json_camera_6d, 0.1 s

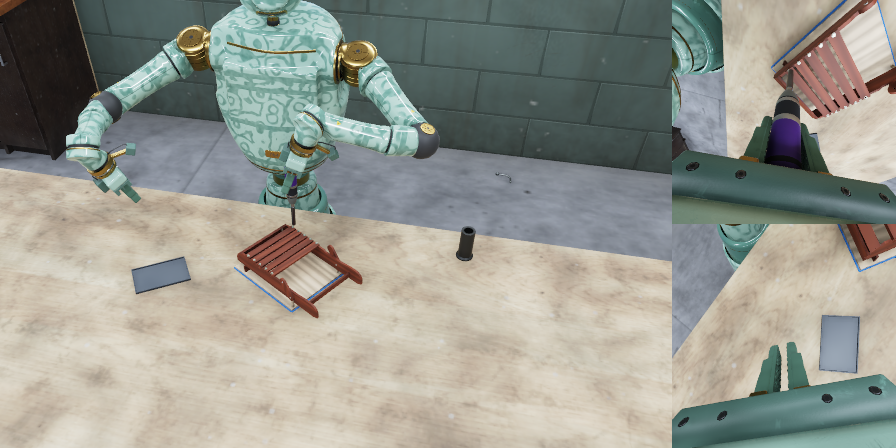R -545 -76 1676, 34 53 78, 60 52 -61, 9. L -131 -106 1662, -35 69 64, -14 64 -76, 32. Base. Camera 1214, 0 -76 -65
{"right": {"position": [-0.545, -0.076, 1.676], "rotation": [0.726, -0.674, 0.138, 0.598, 0.519, -0.611], "gripper": 0.009}, "left": {"position": [-0.131, -0.106, 1.662], "rotation": [0.928, 0.350, 0.126, -0.136, 0.635, -0.760], "gripper": 0.032}, "base": [0.000, 0.000, 0.000]}

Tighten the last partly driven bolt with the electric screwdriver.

{"right": {"position": [-0.545, -0.076, 1.676], "rotation": [0.726, -0.674, 0.137, 0.598, 0.519, -0.611], "gripper": 0.010}, "left": {"position": [-0.135, -0.106, 1.667], "rotation": [0.928, 0.350, 0.126, -0.137, 0.635, -0.760], "gripper": 0.000}, "base": [0.000, 0.000, 0.000]}
